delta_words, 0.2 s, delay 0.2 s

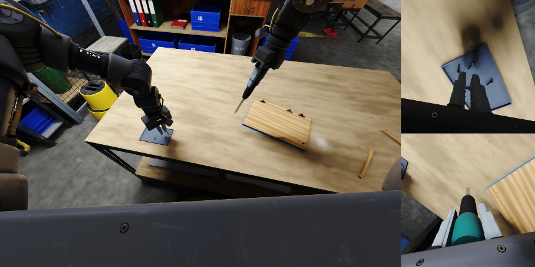R 203 325 444, -23 97 -7, 79 23 57, 36. L -181 529 359, 2 100 0, -79 2 -62, 9. Base. Camera 576, 0 84 54, 100 0 0

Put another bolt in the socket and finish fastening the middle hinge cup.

R right 98 down 6 away 12 tipnear 3 cw 21 tipright 5 close 36 L down 5 near 2 cw 1 tipleft 1 open 1
